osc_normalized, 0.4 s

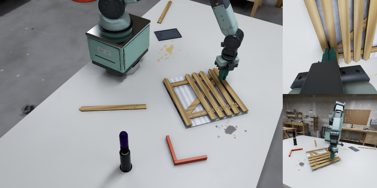R 507 128 54, -1 0 -100, -70 -71 0, 5. Camera 681 -920 958, -36 59 -72, 85 52 0

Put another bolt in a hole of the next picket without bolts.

[0.049, -0.168, 0.102, 0.000, -0.001, 0.007, 0.88]
